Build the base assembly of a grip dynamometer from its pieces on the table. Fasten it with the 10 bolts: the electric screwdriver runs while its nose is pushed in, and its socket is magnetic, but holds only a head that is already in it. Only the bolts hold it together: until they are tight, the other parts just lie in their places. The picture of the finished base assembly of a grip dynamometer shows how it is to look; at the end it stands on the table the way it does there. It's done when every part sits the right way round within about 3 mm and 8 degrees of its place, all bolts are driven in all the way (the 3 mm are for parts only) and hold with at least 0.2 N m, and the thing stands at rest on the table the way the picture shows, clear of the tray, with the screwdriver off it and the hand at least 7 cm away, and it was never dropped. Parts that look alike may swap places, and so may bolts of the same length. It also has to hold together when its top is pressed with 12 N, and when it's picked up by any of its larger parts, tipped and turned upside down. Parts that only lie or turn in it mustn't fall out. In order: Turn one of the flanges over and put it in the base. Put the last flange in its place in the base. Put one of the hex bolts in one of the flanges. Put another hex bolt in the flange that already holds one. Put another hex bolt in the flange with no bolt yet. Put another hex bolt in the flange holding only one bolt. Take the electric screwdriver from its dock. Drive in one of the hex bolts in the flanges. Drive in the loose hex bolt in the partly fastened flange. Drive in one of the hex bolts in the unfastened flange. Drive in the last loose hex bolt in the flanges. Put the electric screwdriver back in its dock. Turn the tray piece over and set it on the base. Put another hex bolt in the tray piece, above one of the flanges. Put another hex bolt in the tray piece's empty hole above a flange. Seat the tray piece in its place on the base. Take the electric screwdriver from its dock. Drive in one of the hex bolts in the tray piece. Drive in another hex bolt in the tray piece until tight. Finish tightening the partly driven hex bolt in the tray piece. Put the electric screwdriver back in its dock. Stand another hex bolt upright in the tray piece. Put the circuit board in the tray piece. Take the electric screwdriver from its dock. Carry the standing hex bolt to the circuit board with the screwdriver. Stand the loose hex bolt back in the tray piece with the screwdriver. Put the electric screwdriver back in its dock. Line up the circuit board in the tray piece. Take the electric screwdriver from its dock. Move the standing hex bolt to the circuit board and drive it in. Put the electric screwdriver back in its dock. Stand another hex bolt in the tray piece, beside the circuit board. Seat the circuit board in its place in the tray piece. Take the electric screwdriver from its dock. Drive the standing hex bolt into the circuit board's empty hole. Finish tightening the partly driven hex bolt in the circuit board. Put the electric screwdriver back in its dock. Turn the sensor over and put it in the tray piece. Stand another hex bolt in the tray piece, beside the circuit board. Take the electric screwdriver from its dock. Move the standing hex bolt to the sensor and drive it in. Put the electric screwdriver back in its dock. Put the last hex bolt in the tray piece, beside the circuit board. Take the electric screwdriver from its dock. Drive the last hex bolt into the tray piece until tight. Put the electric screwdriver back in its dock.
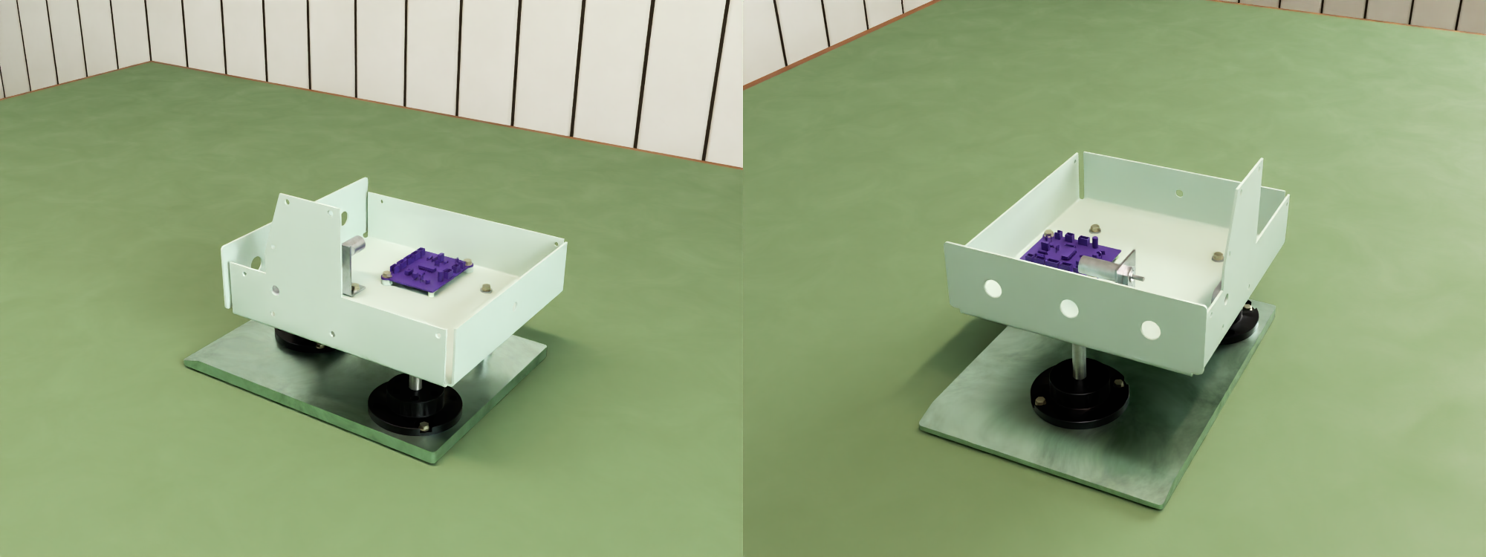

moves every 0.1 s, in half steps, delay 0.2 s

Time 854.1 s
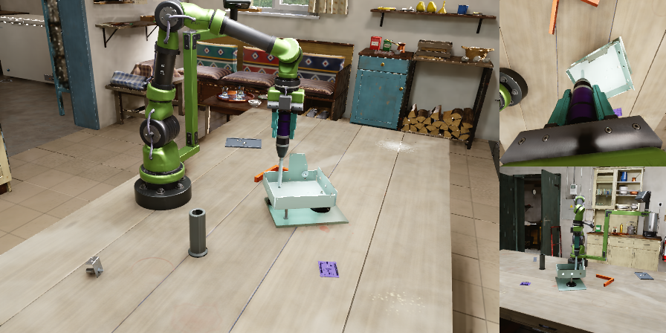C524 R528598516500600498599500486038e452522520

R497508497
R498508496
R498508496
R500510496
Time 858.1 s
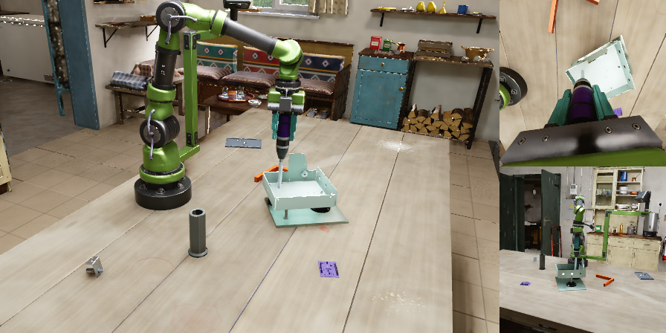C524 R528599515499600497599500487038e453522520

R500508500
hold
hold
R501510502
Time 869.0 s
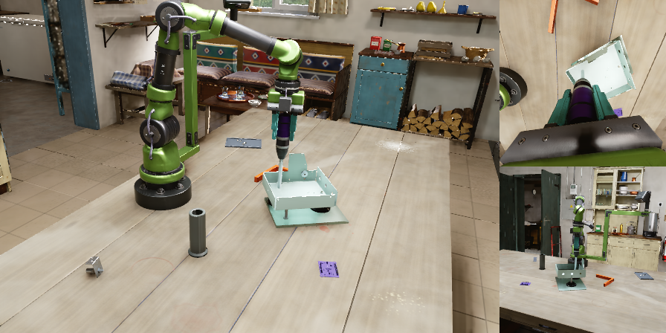C524 R528599515499600498599500485038e453522520

R528466490503500492500
R555466481502500490500
R575478472503500486500
R582490467502500484500
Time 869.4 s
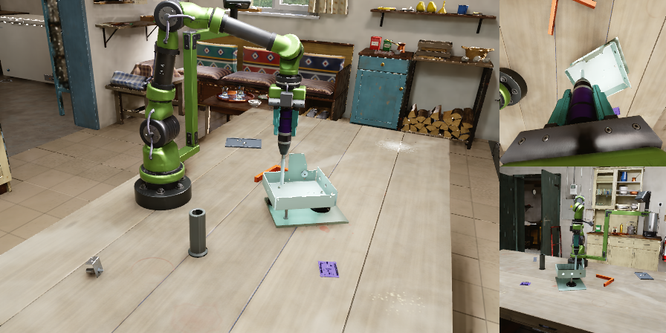C524 R532594514503600499599497486038e455522519

R576498469502500484500
R562506477501500487500
R536516489
R516520497501500497500
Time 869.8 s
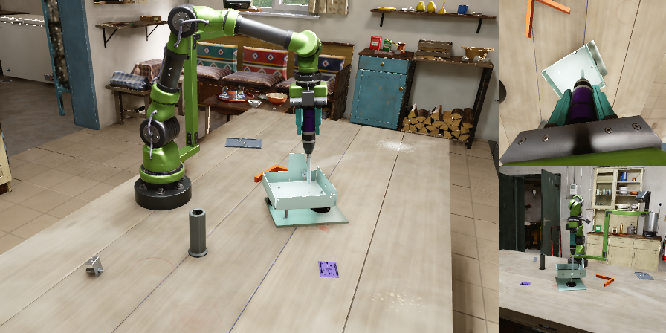C524 R549593507514599501598486485038e464525515

R504512500
hold
hold
hold
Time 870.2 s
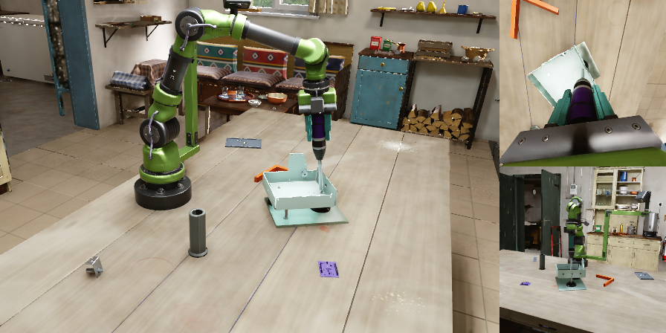C524 R551596507515599502598485485038e466526514

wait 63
R501502502
R501506502
R501506502
R500502500
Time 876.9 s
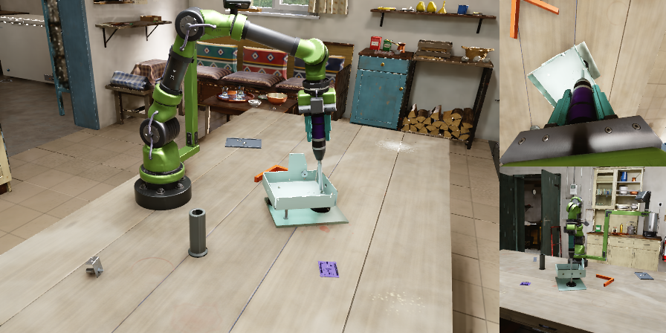C524 R551597507515599501598485485038e466526514

R500502500
hold
R503500501
R505500502
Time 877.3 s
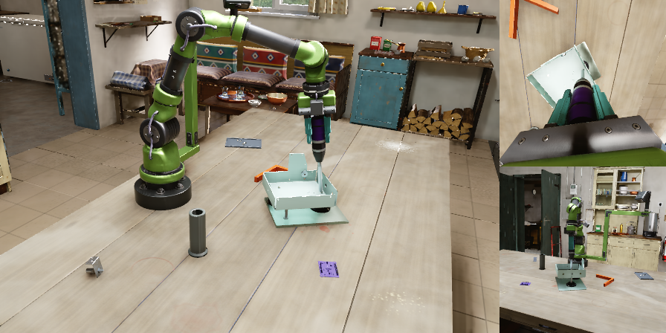C524 R551598507515599502598485485038e467526514

R505500502
R504500500
R507498501499500503500
R510498502
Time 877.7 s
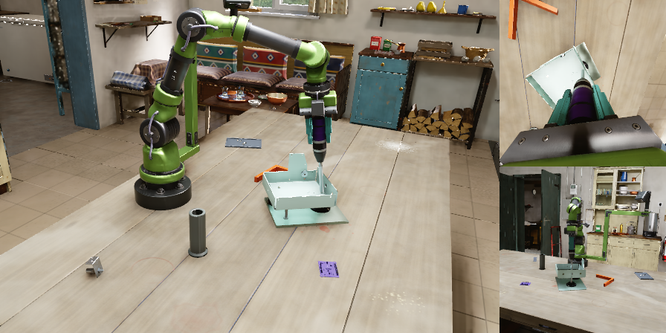C524 R552598507515599502598485485038e467526514

R512498502498500505500
R514498503498500510500
R516498502498500510500
R516498502498500510500
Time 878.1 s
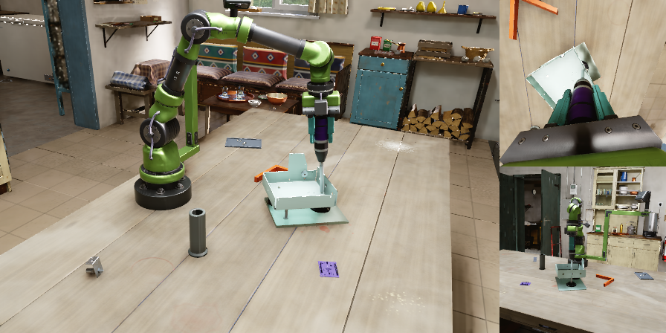C524 R554598508509600500599491485038e472528513

R514498503498500512500
R513498501498500510500
R507498501498500505500
hold
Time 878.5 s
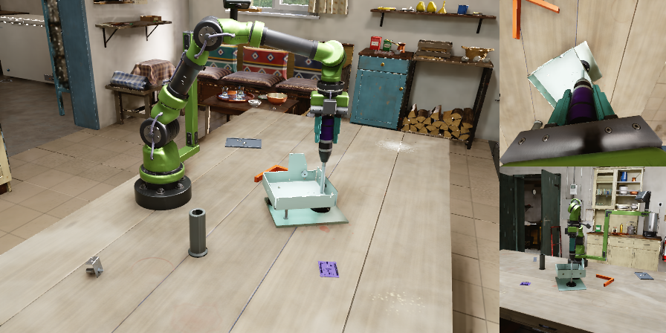C524 R557598508501600499599499486038e480532513

hold
hold
hold
hold
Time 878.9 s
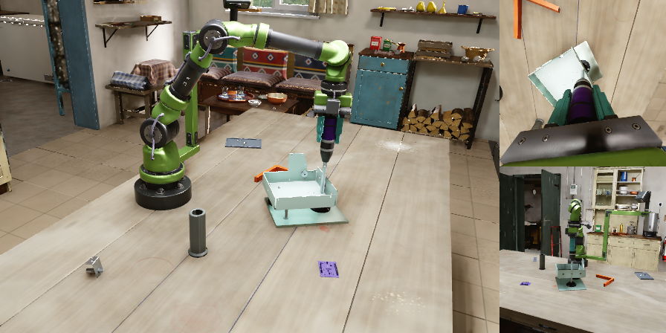C524 R558598508500600499599499486038e480532513

hold
hold
R500502500
R500508500498500501500
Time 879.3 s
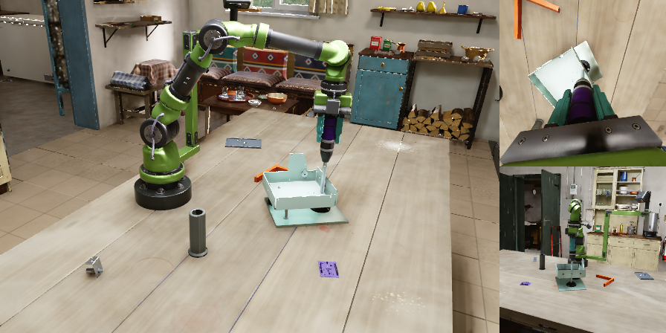C524 R558598508501600499599499485038e480532513

R500512500
R499514498
R499512498
R499512498
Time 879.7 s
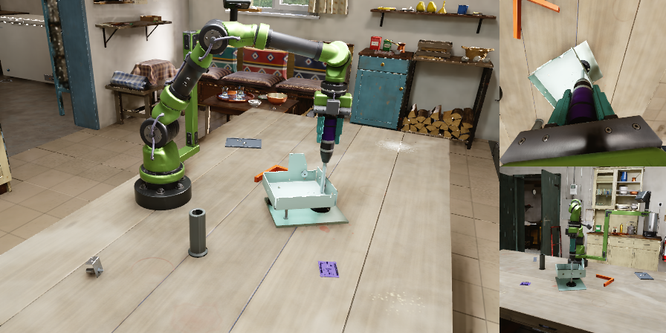C524 R558598509500600499599499485038e480532513

hold
hold
hold
hold
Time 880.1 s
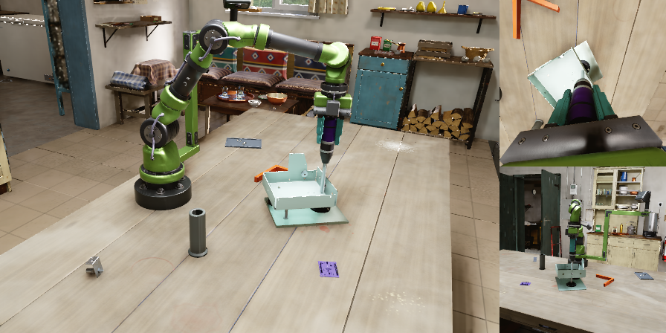C524 R558599508500600499599499485038e480532513

R499512498
hold
hold
hold
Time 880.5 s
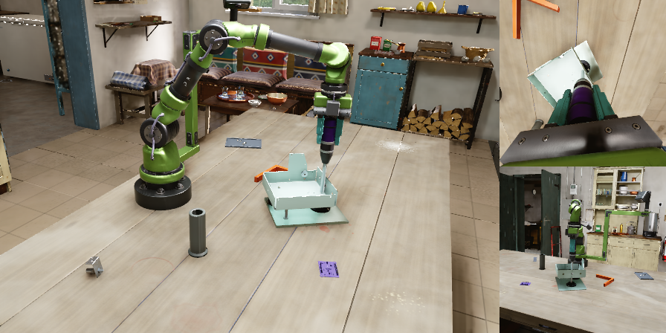C524 R558599508500600499599499485038e480532513

R499510498
hold
hold
R499510498
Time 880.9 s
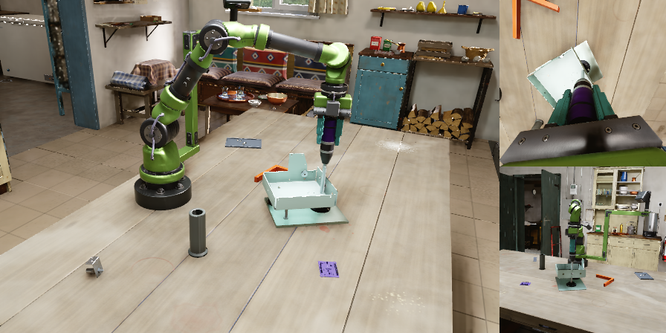C524 R558599508500600499599499485038e480532513

R499512498
hold
hold
R499510498
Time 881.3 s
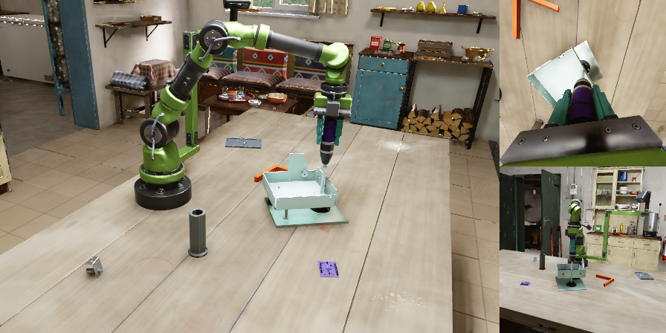C524 R558599508500600499599499485038e480532513

hold
hold
R499510498
hold
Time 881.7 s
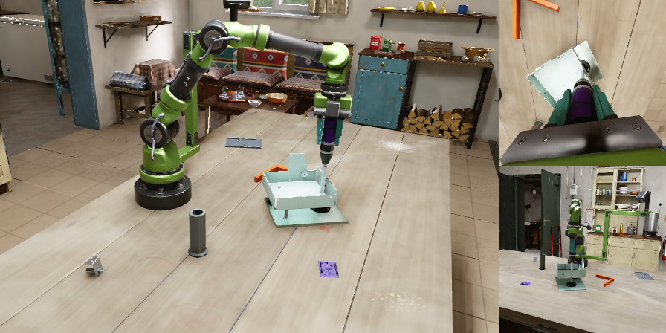C524 R558599508500600499599499485038e480532513

R499512498
hold
hold
hold
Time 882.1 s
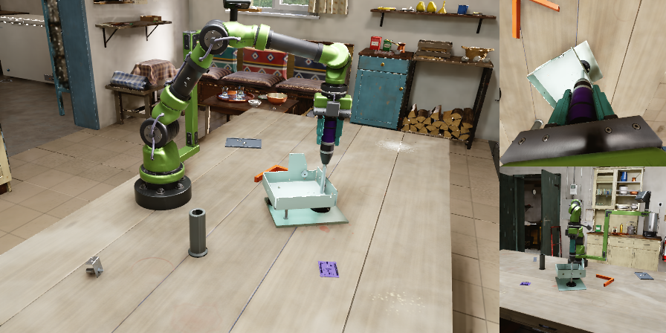C524 R558599508500600499599499486038e480533513

hold
Re504500529
hold
hold
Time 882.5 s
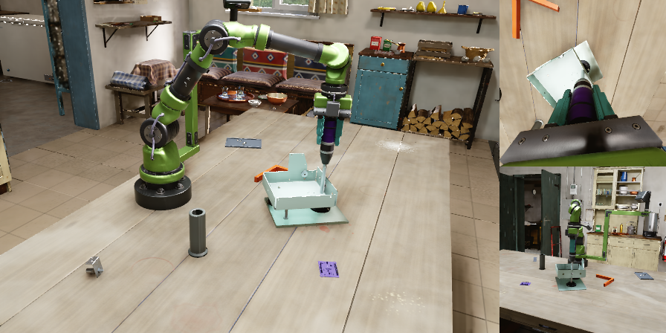C524 R558599508500600499599500485038e481532515

hold
hold
hold
hold
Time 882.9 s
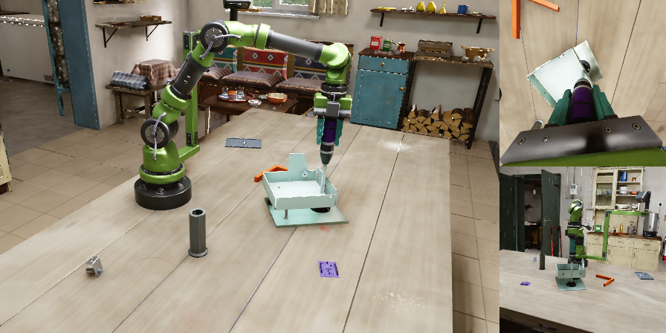C524 R558599508500600499599500485038e481532516

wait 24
R499506498
R497488499
R491468493498498501500
R477450482498488501500
R463442466500476500500
R448456444502462499500
